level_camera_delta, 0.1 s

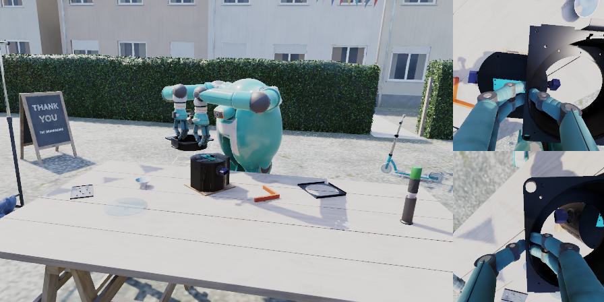R -233 363 1623, 0 100 0, 70 0 -72, 1, tips 0 -10 144, 12 9 146, -12 9 145. L -116 364 1497, 0 100 0, -70 0 72, 0, tips 0 8 143, 12 -9 145, -12 -9 145. Base. Camera 587, 1 26 97, 100 -3 0

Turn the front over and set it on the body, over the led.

R545498467500502500499t500513494i500491496m500492496 L541499467500503500500t500490495i500510495m500510496 B500500500
